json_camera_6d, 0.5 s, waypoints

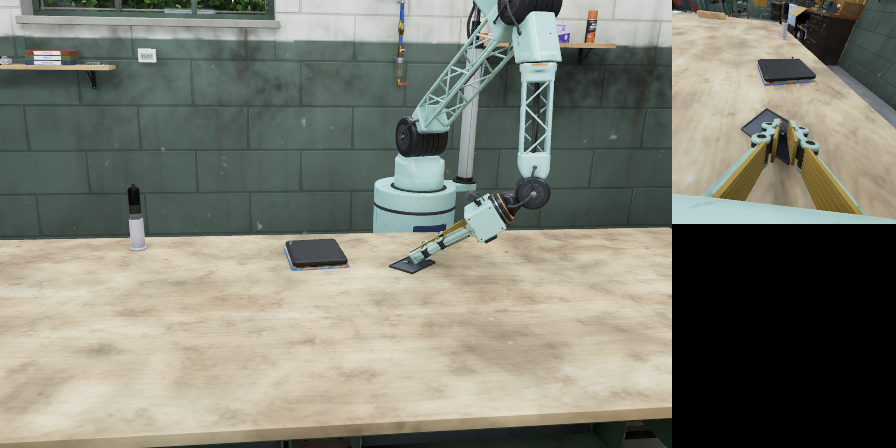R 229 82 1627, -81 49 31, 19 -28 94, 15. Base. Camera 580, 2 -96 -29
{"arm": {"position": [0.229, 0.082, 1.627], "rotation": [-0.548, -0.826, -0.133, 0.192, -0.279, 0.941], "gripper": 0.015}, "base": [0.000, 0.000, 0.000]}

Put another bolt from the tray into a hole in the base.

{"arm": {"position": [0.229, 0.082, 1.628], "rotation": [-0.548, -0.826, -0.134, 0.192, -0.279, 0.941], "gripper": 0.000}, "base": [0.000, 0.000, 0.000]}
